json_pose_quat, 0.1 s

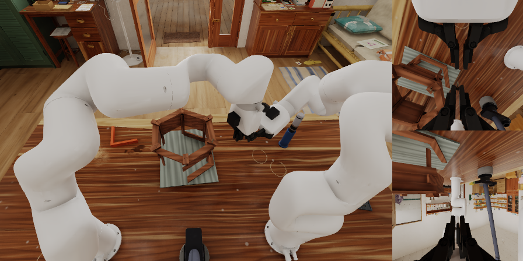R 358 -229 236, -47 82 -32, -87 -50 1, 8. L 331 -169 279, 0 0 -100, -87 -50 0, 6. Camera -83 -3 804, 64 -2 -77, -4 -100 0
{"right": {"position": [0.358, -0.229, 0.236], "rotation": [0.289, -0.700, 0.411, 0.507], "gripper": 0.008}, "left": {"position": [0.331, -0.169, 0.279], "rotation": [0.000, -0.866, 0.500, -0.001], "gripper": 0.006}}

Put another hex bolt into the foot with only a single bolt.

{"right": {"position": [0.353, -0.266, 0.230], "rotation": [0.269, -0.708, 0.448, 0.476], "gripper": 0.009}, "left": {"position": [0.353, -0.137, 0.288], "rotation": [-0.001, -0.866, 0.499, -0.001], "gripper": 0.000}}
